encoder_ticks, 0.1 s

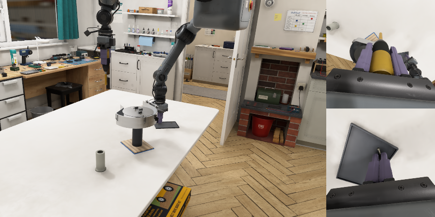R joints 51 26 -124 55 -31 -7 -127, 379 -299 22, -1 -5 -100, 97 -25 0, 5. L joints 95 5 -113 70 -71 13 -10, 547 26 418, 0 0 -100, 24 -97 0, 36. Torso joints 688. Base. Camera -238 1133 652, 36 -87 -33, -91 -40 6
2626,2340,634,2677,1691,1968,603,5,3132,2100,763,2842,1243,2197,1938,36,688,0,0,2048

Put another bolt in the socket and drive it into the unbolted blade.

2626,2361,637,2693,1721,1980,591,9,3133,2100,763,2842,1242,2198,1938,27,688,0,0,2048
